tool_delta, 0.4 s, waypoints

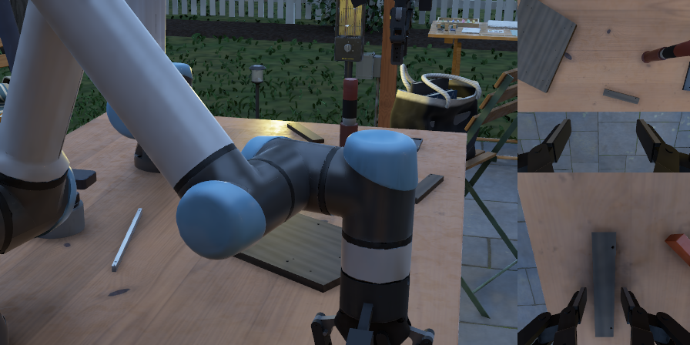R 128 529 826, 0 100 0, -95 0 30, 48. L 263 271 1541, 0 100 0, 24 0 97, 85. Camera 1324, 0 31 95, 100 0 0

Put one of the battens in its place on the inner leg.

R500501507501500501500
